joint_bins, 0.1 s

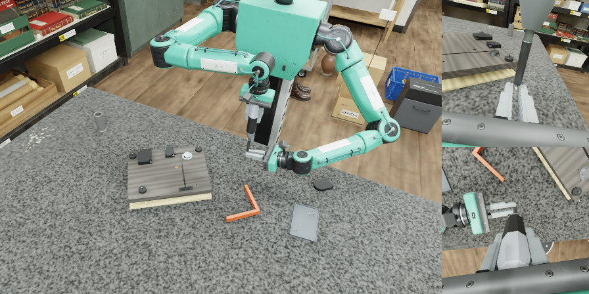R joints 88 11 -81 102 89 -99 86, 488 60 1056, 0 0 -100, 9 -100 0, 32. L joints 30 46 -56 102 129 -43 94, 491 70 876, 0 -98 -21, -100 0 0, 9. Torso joints 663. Base. Camera 1359 272 1751, -67 -25 -69, -40 91 6

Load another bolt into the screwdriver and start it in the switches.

128 128 128 128 128 128 128 51 127 130 130 128 130 126 126 22 128 128 128 128
